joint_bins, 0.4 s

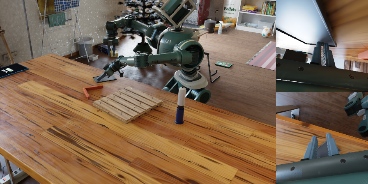R joints 115 69 -103 117 -77 95 -14, 386 -301 892, 0 1 -100, -88 47 1, 23. L joints 90 -3 -110 87 -143 59 90, 525 -152 778, 70 -31 -65, 41 91 1, 6. Torso joints 244. Base. Camera 965 1601 1592, -34 -82 -45, -93 38 2

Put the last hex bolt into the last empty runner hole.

128 128 128 128 128 128 128 53 134 131 133 133 136 132 123 0 128 128 128 128
